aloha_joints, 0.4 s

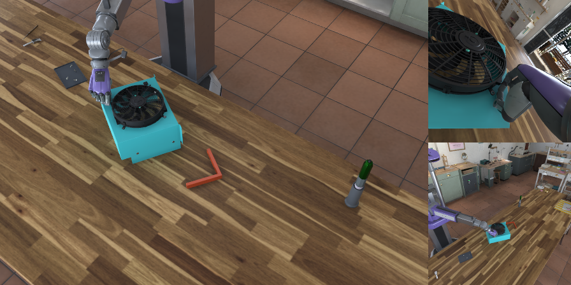R joints -25 85 175 10 -49 -17, 719 362 130, 0 0 -100, 78 62 0, 0, tips 18 42 103, 20 53 102, 7 32 75, -8 28 68, -16 29 59. Torso joints 650. Base. Camera 1449 1380 1344, -51 -37 -77, -59 81 0
[-0.443, 1.481, 0.175, 0.180, -0.854, -0.302, 0.00, 0.018, 0.042, 0.103, 0.020, 0.053, 0.102, 0.007, 0.032, 0.075, -0.008, 0.028, 0.068, -0.016, 0.029, 0.059, 0.650, 0.000, 0.000, 0.000]

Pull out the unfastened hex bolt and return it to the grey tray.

[-0.443, 1.488, 0.175, 0.179, -0.862, -0.301, 0.00, 0.018, 0.044, 0.102, 0.021, 0.050, 0.100, 0.007, 0.032, 0.070, -0.008, 0.028, 0.063, -0.016, 0.031, 0.057, 0.650, 0.000, 0.000, 0.000]
